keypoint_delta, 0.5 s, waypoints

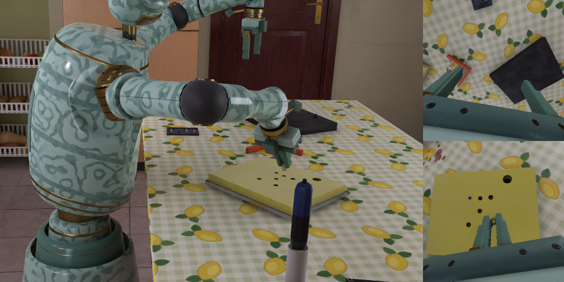R 210 513 1427, 30 84 45, 83 0 -56, 11. L 151 327 2005, 0 100 0, 37 0 93, 110. Base. Camera 617, 1 31 95, 100 -4 0

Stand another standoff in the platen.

R527531548516494502497494514 L500500500 B500500500
